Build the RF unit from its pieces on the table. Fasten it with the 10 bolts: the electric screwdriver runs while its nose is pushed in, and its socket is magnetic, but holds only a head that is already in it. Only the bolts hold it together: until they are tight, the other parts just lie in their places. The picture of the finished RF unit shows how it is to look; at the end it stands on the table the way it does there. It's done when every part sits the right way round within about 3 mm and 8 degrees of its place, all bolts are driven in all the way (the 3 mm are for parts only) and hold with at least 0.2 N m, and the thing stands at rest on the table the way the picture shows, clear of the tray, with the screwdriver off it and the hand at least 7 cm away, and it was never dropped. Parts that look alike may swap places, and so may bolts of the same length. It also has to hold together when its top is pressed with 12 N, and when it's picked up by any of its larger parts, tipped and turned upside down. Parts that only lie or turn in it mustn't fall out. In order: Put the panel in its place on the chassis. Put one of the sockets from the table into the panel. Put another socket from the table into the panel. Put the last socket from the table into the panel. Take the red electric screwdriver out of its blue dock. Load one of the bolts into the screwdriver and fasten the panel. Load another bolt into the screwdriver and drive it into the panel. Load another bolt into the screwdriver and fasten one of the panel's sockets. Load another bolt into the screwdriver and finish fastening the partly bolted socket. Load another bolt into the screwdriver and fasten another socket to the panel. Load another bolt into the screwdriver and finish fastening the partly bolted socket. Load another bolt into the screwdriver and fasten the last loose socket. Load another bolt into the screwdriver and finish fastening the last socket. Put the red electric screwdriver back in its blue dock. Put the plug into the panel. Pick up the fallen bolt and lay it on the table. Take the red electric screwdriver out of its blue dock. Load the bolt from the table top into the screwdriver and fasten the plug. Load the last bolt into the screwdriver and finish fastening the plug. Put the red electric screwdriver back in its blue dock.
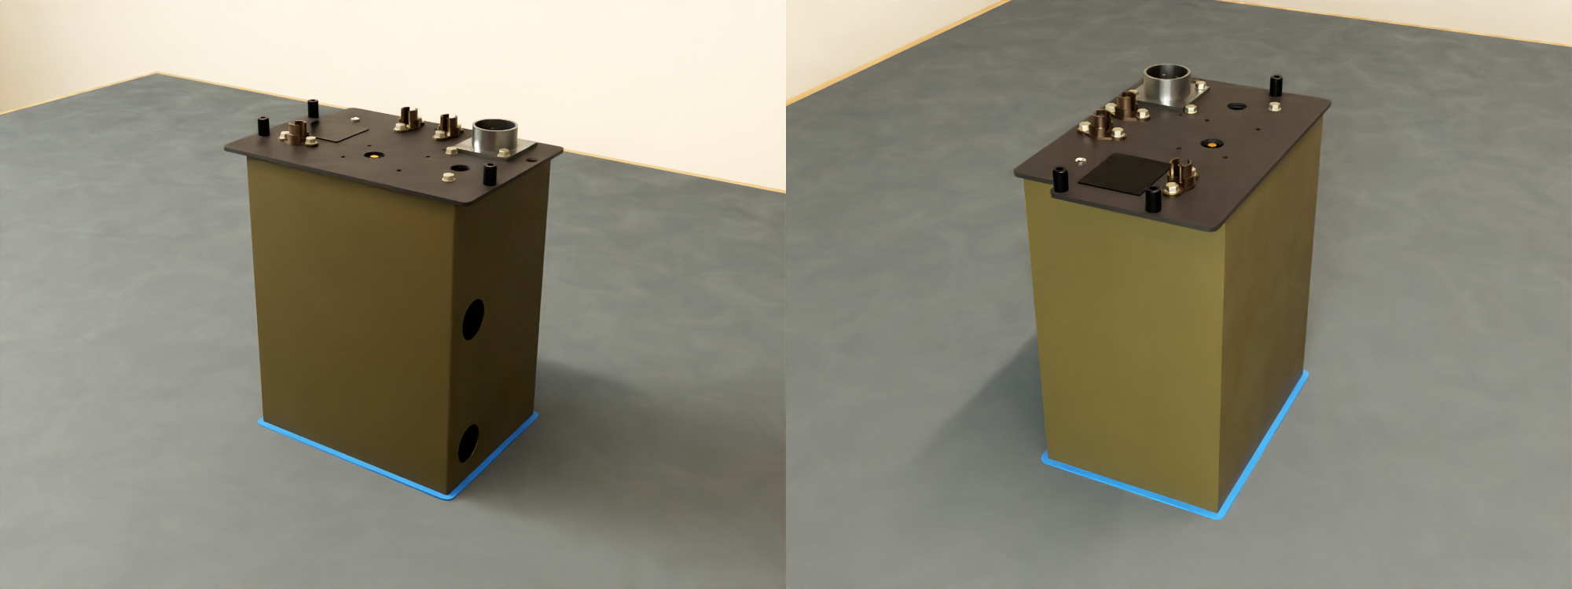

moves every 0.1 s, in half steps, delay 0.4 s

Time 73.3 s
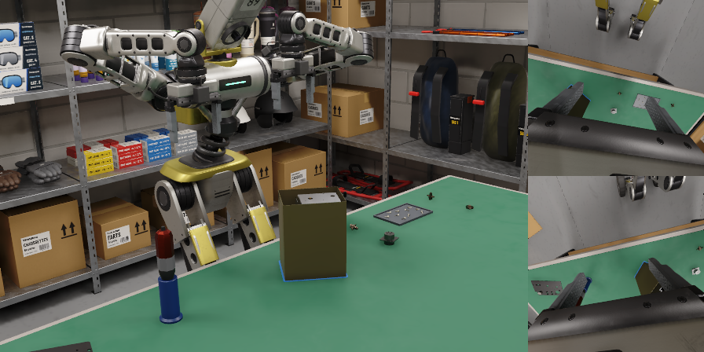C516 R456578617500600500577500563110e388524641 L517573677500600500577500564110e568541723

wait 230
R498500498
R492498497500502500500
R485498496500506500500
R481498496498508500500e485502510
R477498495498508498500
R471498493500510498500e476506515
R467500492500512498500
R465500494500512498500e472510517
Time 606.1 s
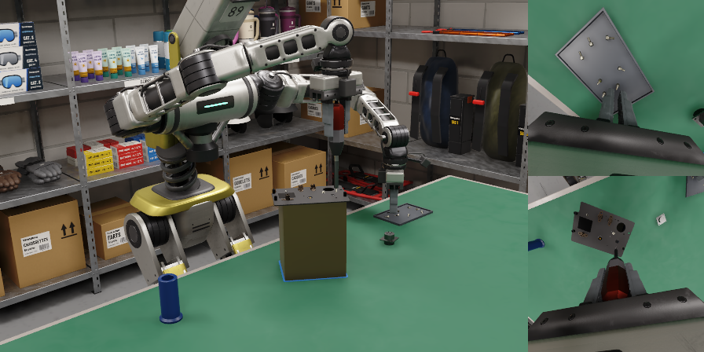C516 R535572589500600499581501558033e465536584 L586651675500600500481500402009e562573738

R500504500
R498502500
R498500500
R500500500
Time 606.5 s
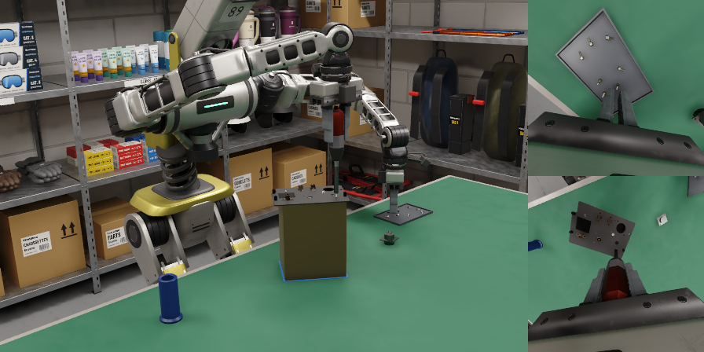C516 R535576589500600500581501558033e465537583 L586651675500600500481500402009e562573738

hold
hold
hold
hold
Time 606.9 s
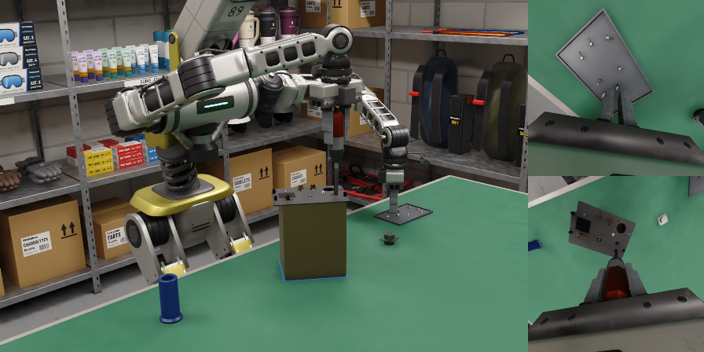C516 R535577589500600500581501558033e465538582 L586651675500600500481500402009e562573738

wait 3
R498500502
R500502500
R502502498
hold
hold
R500498502
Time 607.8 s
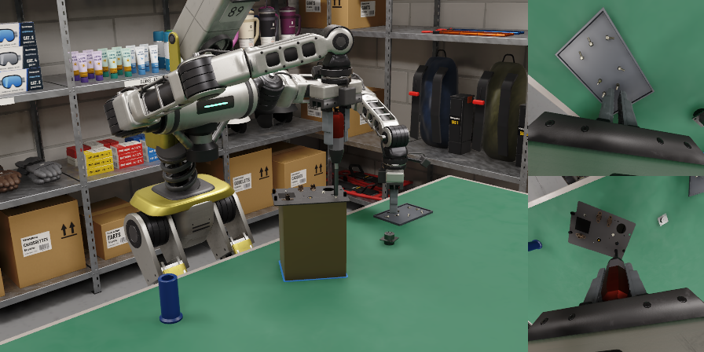C516 R535577589500600499581501558033e465538582 L586651675500600500481500402009e562573738

R498498504
R496498504
R494498503
R496498500
R496498498
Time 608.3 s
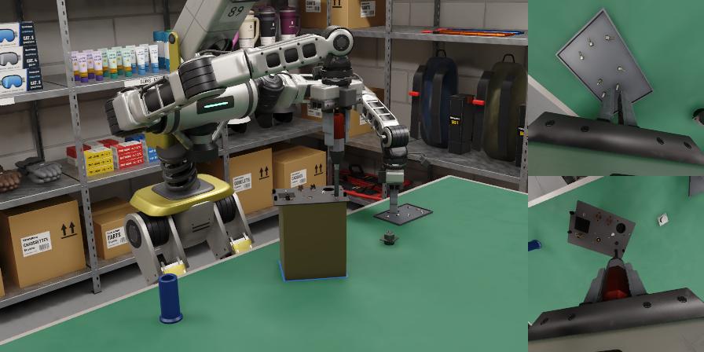C516 R535577589500600500581501558033e465538582 L586651675500600500481500402009e562573738

R498498496
R500500496
R502500498
R504500500
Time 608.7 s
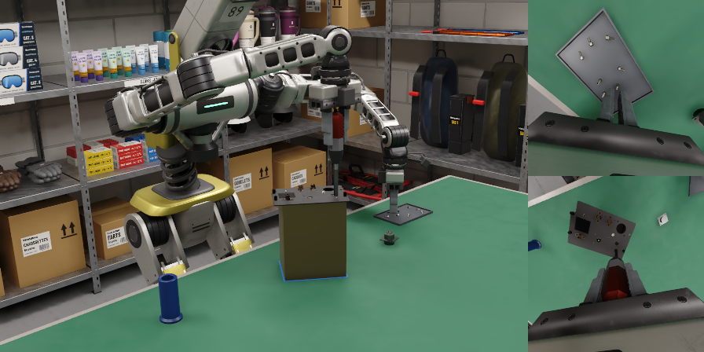C516 R535577589500600499581500558033e464538581 L586651675500600500481500402009e562573738

hold
R500502502
hold
R500500502
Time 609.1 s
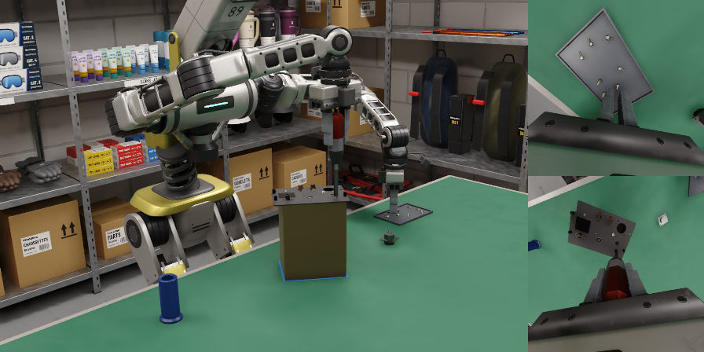C516 R535577589500600500581500558033e465538582 L586651675500600500481500402009e562573738

hold
hold
hold
hold
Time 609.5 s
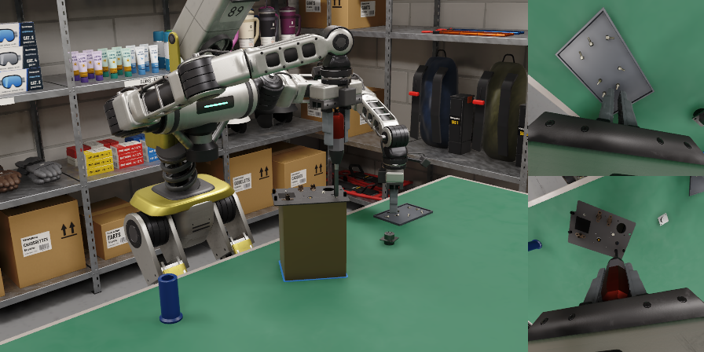C516 R535577589500600499581501558033e465538582 L586651675500600500481500402009e562573738

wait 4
R500502500
hold
R500504500
R500506502
R500508502
hold
hold
hold
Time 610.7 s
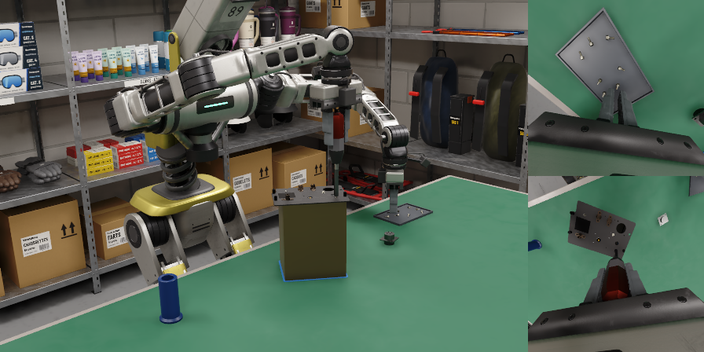C516 R535577589500600499581501558033e465538582 L586651675500600500481500402009e562573738

hold
hold
hold
hold
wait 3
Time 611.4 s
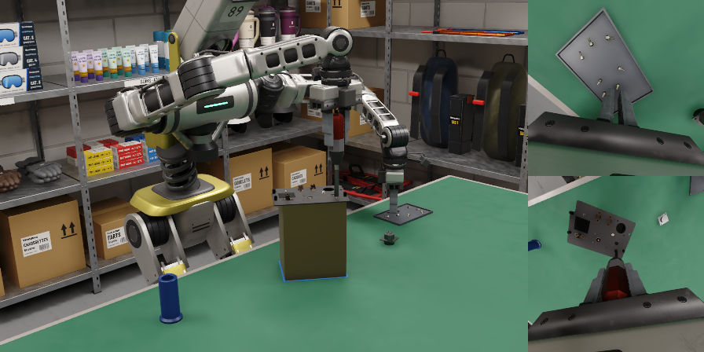C516 R535578589500600499581501558033e465538582 L586651675500600500481500402009e562573738

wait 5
R500506500
R500508500
hold
hold
hold
R500508502
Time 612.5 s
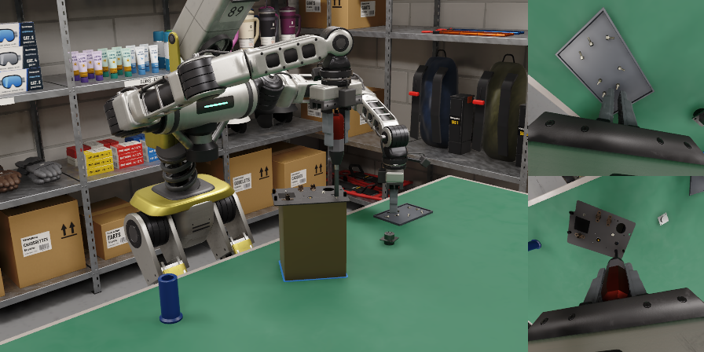C516 R535578589500600499581501558033e465538582 L586651675500600500481500402009e562573738

hold
R500508500
R498508500
hold
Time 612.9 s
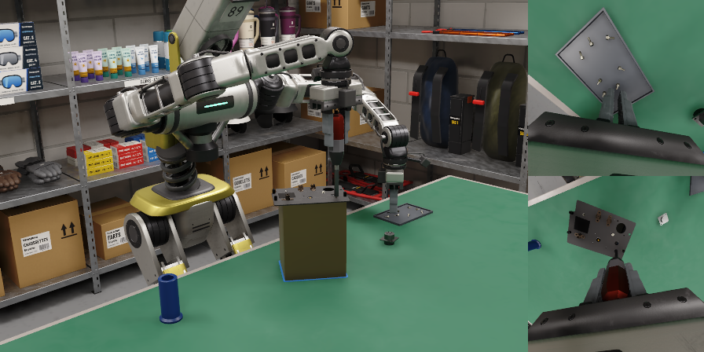C516 R535578589500600499581501558033e465538582 L586651675500600500481500402009e562573738

R500508500
R500510500
hold
hold
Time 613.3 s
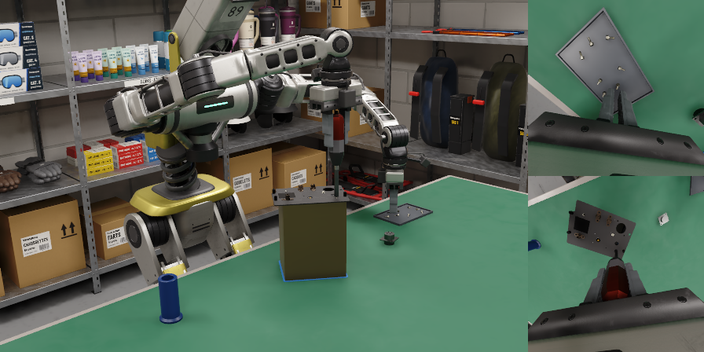C516 R535578589500600499581501558033e465538582 L586651675500600500481500402009e562573738

hold
R500510500
hold
hold
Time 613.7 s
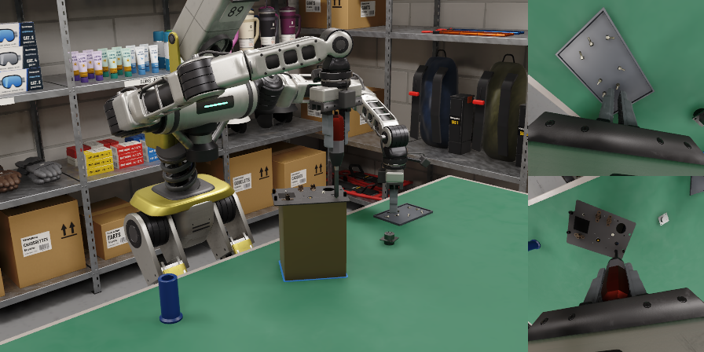C516 R535579589500600499581501558033e465539581 L586651675500600500481500402009e562573738

R500510500
hold
hold
R500510500
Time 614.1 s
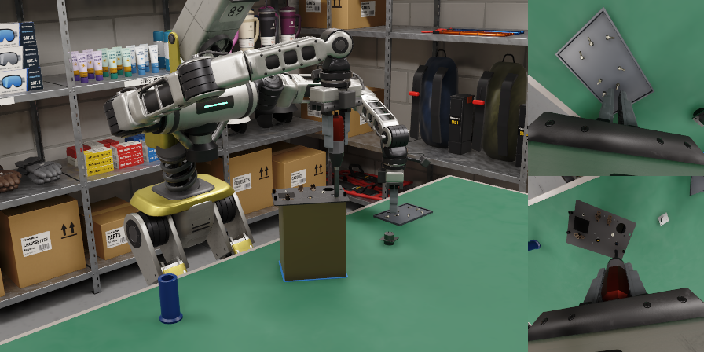C516 R535579589500600499581500558033e465539581 L586651675500600500481500402009e562573738

hold
hold
hold
hold
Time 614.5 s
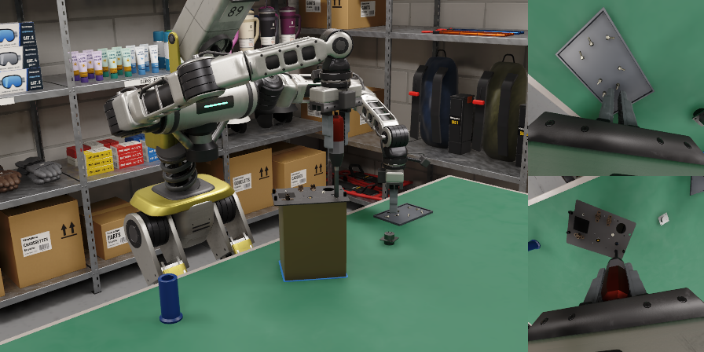C516 R535579589500600499581500558033e465539581 L586651675500600500481500402009e562573738

hold
hold
hold
hold
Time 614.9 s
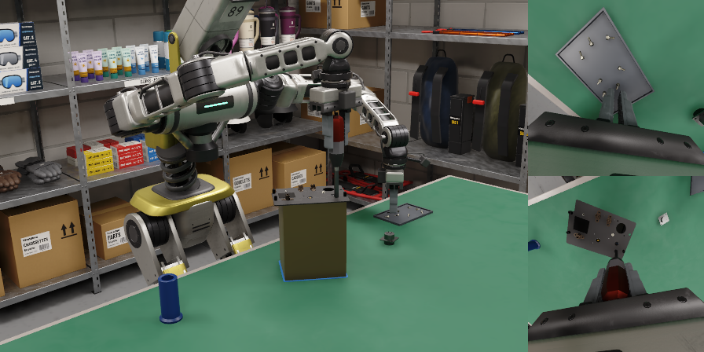C516 R535579589500600499581501558033e465539581 L586651675500600500481500402009e562573738

hold
hold
hold
hold
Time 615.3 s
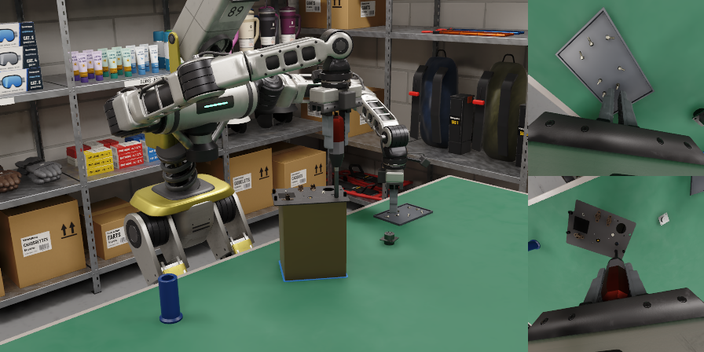C516 R535579589500600499581501558033e465539581 L586651675500600500481500402009e562573738

hold
hold
hold
hold
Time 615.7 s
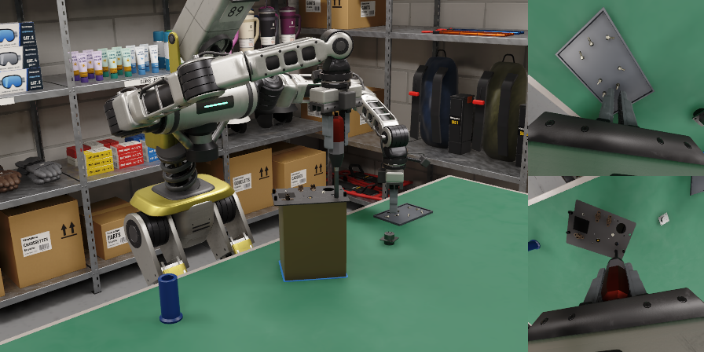C516 R535579589500600499581501558033e465539581 L586651675500600500481500402009e562573738

hold
hold
hold
hold
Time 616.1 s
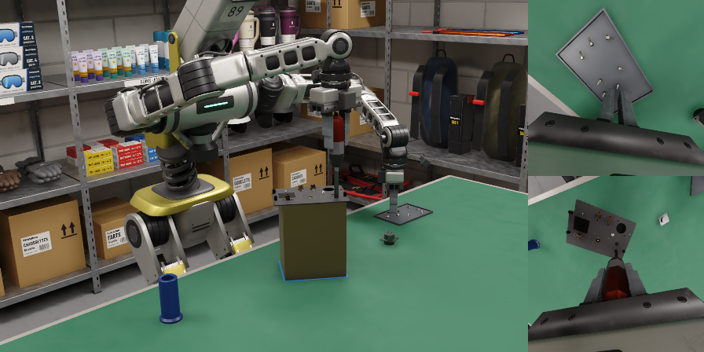C516 R535579589500600499581500558033e465539581 L586651675500600500481500402009e562573738

hold
hold
hold
hold
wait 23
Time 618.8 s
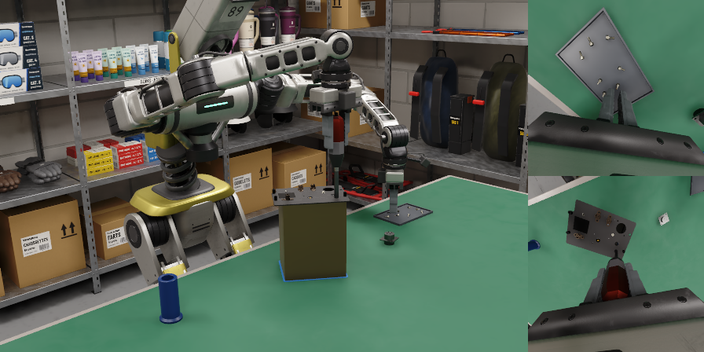C516 R535579589500600499581500558033e465539581 L586651675500600500481500402009e562573738

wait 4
R500506500 L500506500500498500500
R500502500 L500510500
R500498500 L500514500500498500500
R500492500 L500516500500498500500
R500490500 L500512500
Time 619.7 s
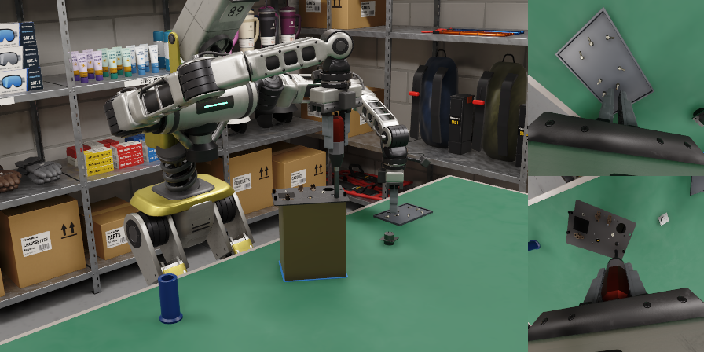C516 R535579589500600499581500558033e465539581 L586651675500600500481500402009e562573738

R500484500 L500506498
R498472500
R498466500
R500470502 L500502500
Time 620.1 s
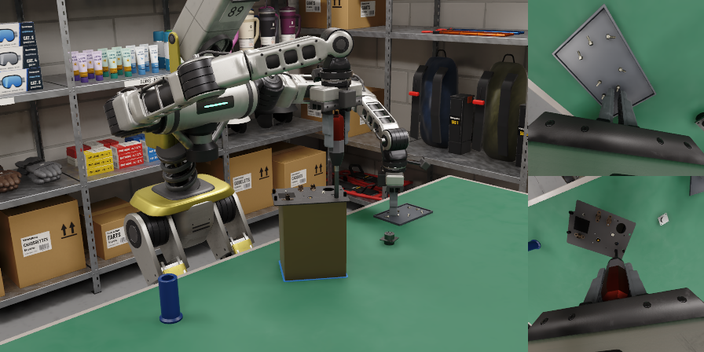C516 R535578589500600499581501558033e465539582 L586653675500600500483500402009e562574738

R500476502
R500486502
hold
hold
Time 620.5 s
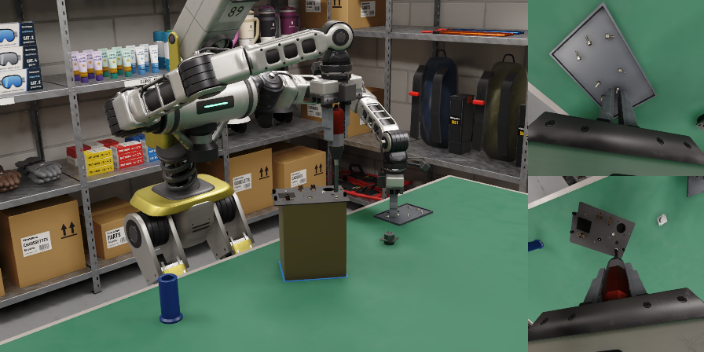C516 R535574589499600500581501558033e465537583 L586655674500600500483500401009e562574738

hold
hold
hold
hold
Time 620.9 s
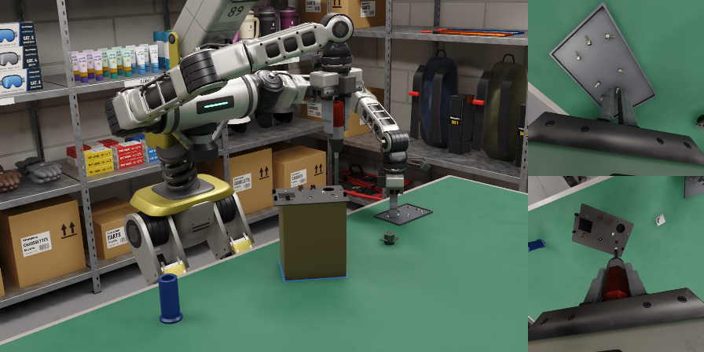C516 R535571589500600500581501558033e466535585 L586655674500600500483500401009e562574738

L500502500500500500491
hold
hold
hold
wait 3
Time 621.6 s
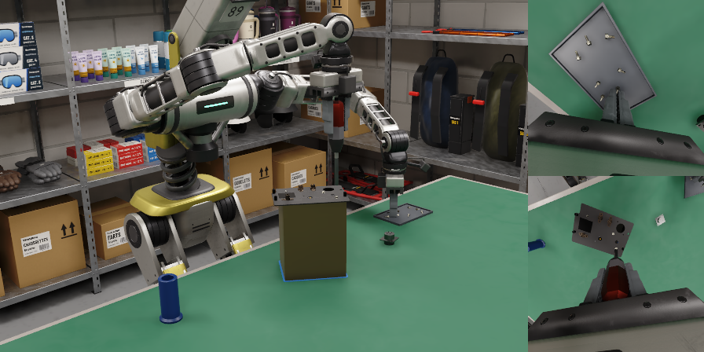C516 R535571589500600500581501558033e466535585 L586655674500600500483500401002e562574737

L500498500
L500492500
L500486500
L500484502
L500486500
L500490500
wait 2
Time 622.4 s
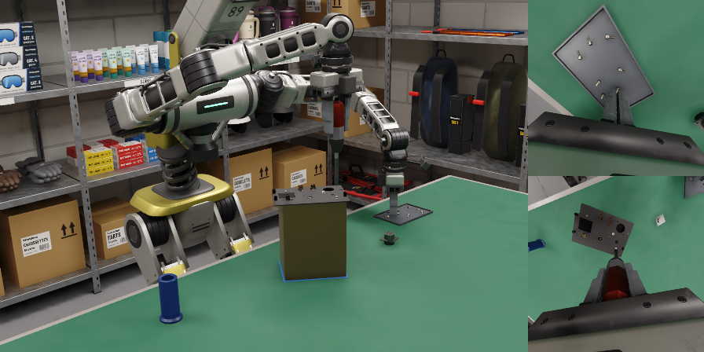C516 R535571589500600500581501558033e466535585 L585653674500600500483500401002e562574738

hold
hold
hold
hold
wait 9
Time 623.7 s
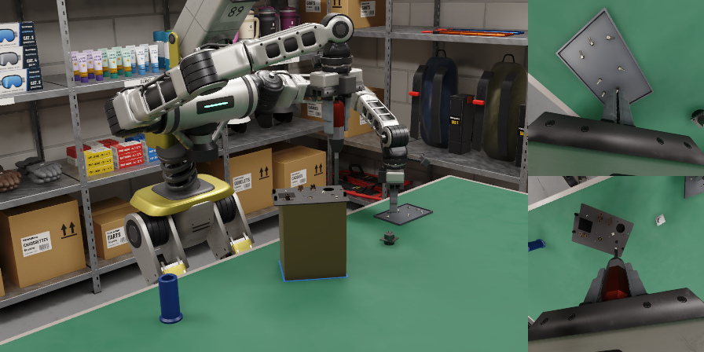C516 R535571589500600500581501558033e466535585 L586651674500600500483500401002e562573738

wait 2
R499498506 L498494498
R496500517e494492499 L496486496498504502500
R490502535 L489478491494514505500
R484504552 L480472482489526509500
R482506571 L465468474481538514500
R480508589 L454464469476552519500
R479510595 L445464462468562522500
R480510591 L436466453462568522500
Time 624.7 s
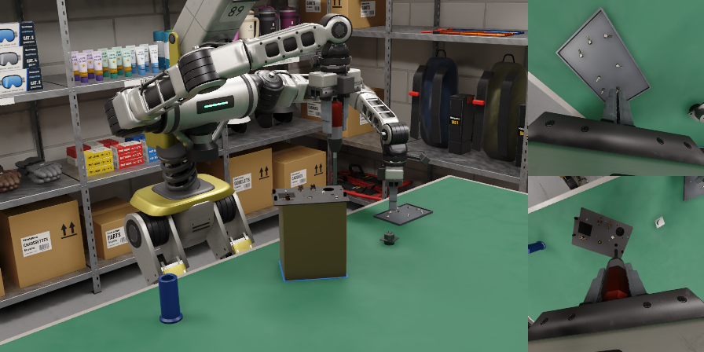C516 R534572593499600499581501558033e465534584 L584648674498600498478498402002e562572739

R483510580 L432468449456572519500
R486508570e506490519 L432466451451572516500
R488506554 L436466453445568512500
R490504535 L438466453441564511500
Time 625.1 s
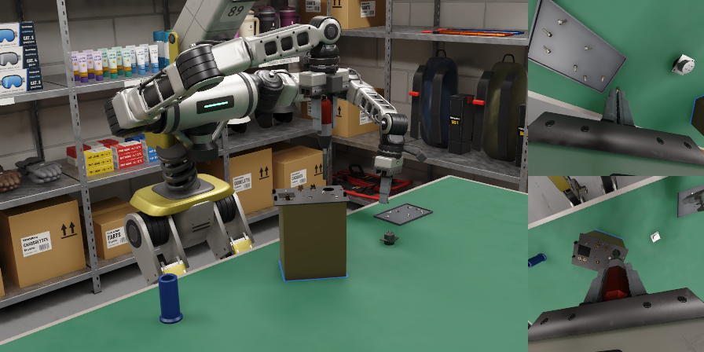C516 R530574611500600499581501558033e464533585 L575641667482597484447477418002e561570741

R494502517 L440464452438560507500e505500493
R497500506 L438464455434558504500
L436462455430552500500
R500498500 L434462455427548498500
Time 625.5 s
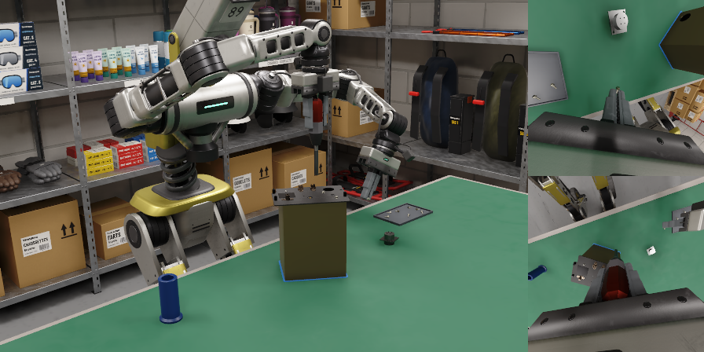C516 R527576625500600499581501558033e466531588 L563635658461587470422451461002e561571740

L437460457425542496500
L439462461423538495500
L443468462429530494500
L448476466439524495500
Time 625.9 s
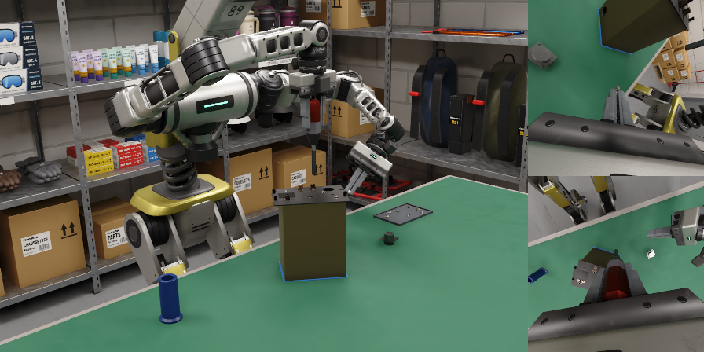C516 R526577628500600499581501558033e466531589 L548626646438564453421446530002e562572739

L456482469453516497500
L465490474468510498500
L473496479482506498500e506512483
L482500486492504499500
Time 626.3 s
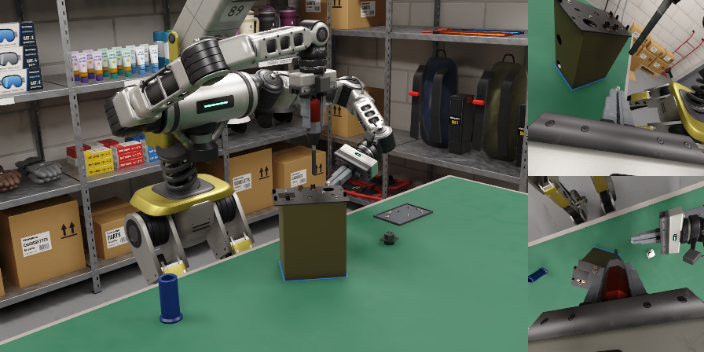C516 R526576628500600499581501558033e466531589 L534618637426538445435478572002e563577736

L489500491
L493502495
L498502496
hold
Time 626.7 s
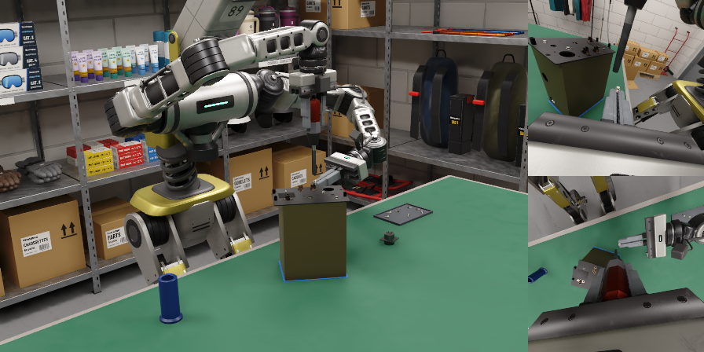C516 R526576628500600499581501558033e466531589 L527616632421525443441498581002e564582731

L500500500
hold
hold
hold
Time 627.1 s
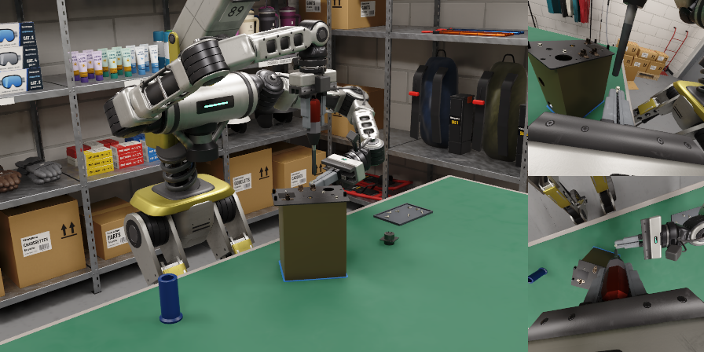C516 R526576628500600499581501558033e466531589 L525616630421524444442500582002e564582730

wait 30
R500500500
R498504504
R497510506
R495516509
R495518509
R498512504
R500506502
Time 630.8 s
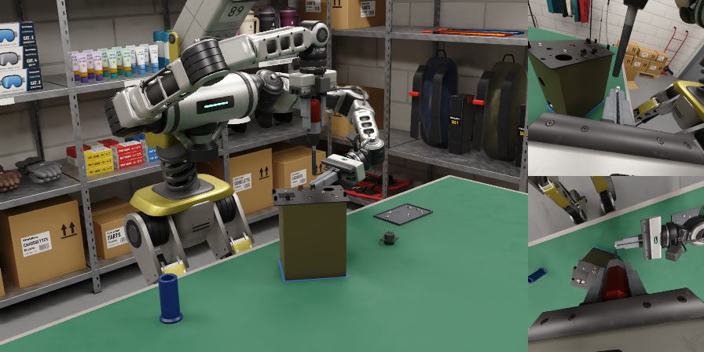C516 R526577628500600499581501558033e466531589 L525616630421524444442500582002e564582730

R500504500
R498502500
R498500500
R498498502
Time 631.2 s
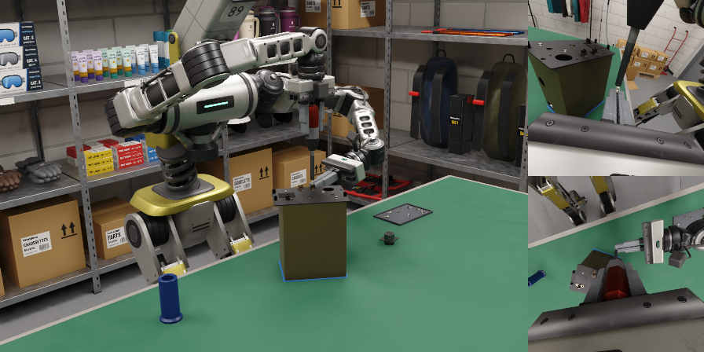C516 R525581630500600499581501558033e467533588 L525616630421524444442500582002e564582730

R498500502
hold
R498500500
hold
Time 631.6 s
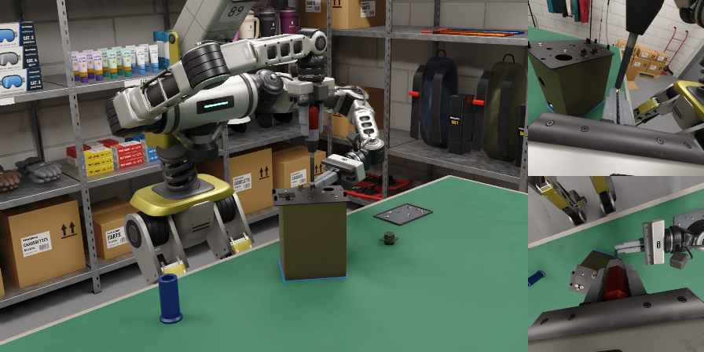C516 R525581630500600499581501558033e467533588 L525616630421524444442500582002e564582730

R498500498 L500498500
hold
R502500498
R502500500
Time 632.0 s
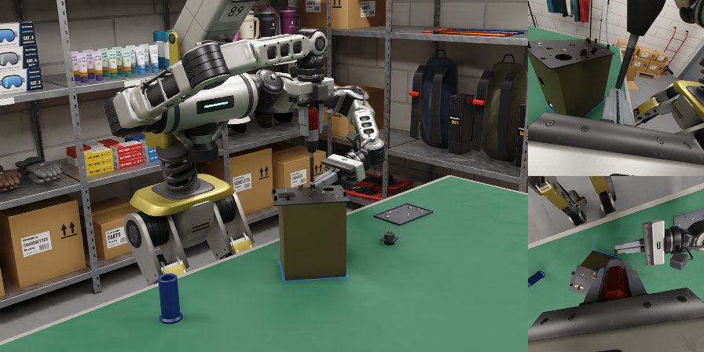C516 R525582630500600499581500558033e467533588 L525616630421524444442500582002e564582730

R502502502
hold
hold
R498502500
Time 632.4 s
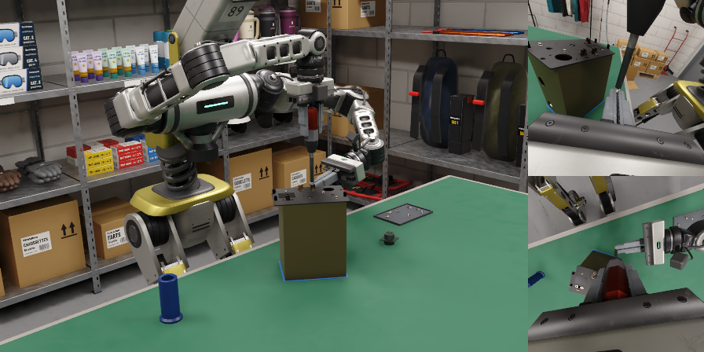C516 R525582630500600500581500558033e467533587 L525616630421524444442500582002e564582730

hold
hold
hold
hold
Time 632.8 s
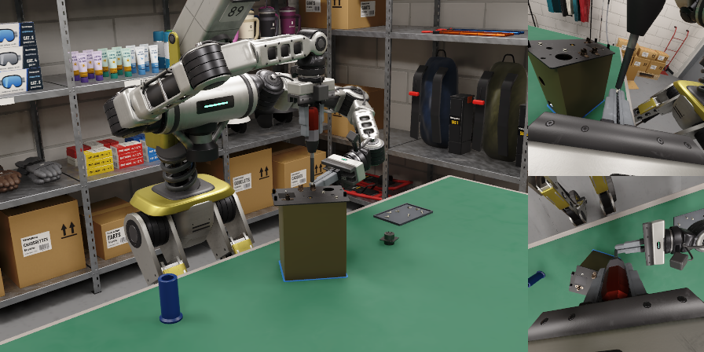C516 R525582630499600499581501558033e467533588 L525616630421524444442500582002e564582730

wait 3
R500502500500490500500
R500500498500468500500
R500500498500448500500
R500500500500440500500
R500500502500438500500
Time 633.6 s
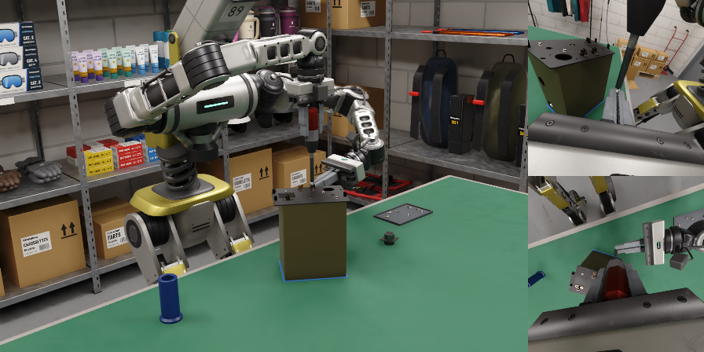C516 R525582630500600499581500559033e467533588 L525616630421524444442500582002e564582730

R500502502500438500500
R500502500500438500500
R498502500500438500500
R498500500500438500500
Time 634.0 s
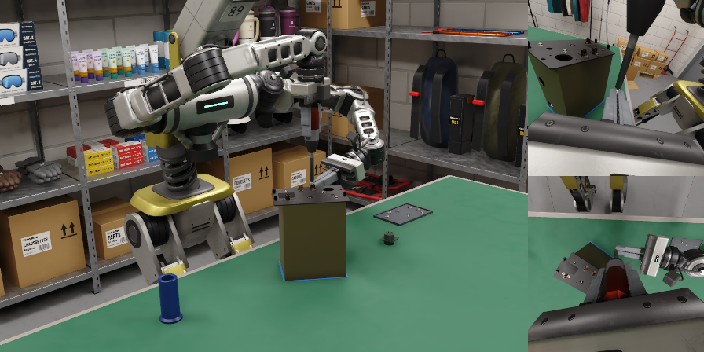C516 R525582630500600500553500585033e468535587 L525616630421524444442500582001e564582730

R500500500500440500500e500506498
R500502500500448500500
R500500500500472500500
hold
